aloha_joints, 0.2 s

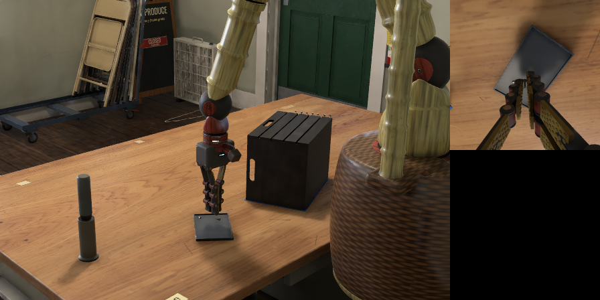R joints -23 24 47 91 0 17 28, 481 196 59, 0 0 -100, 7 100 0, 6. Torso joints 311. Base. Camera -644 1264 778, 67 -66 -34, -70 -72 1
[-0.408, 0.427, 0.812, 1.591, 0.002, 0.302, 0.481, 0.04, 0.311, 0.000, 0.000, 0.000]

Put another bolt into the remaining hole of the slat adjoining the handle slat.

[-0.391, 0.331, 0.780, 1.652, -0.005, 0.374, 0.601, 0.00, 0.311, 0.000, 0.000, 0.000]
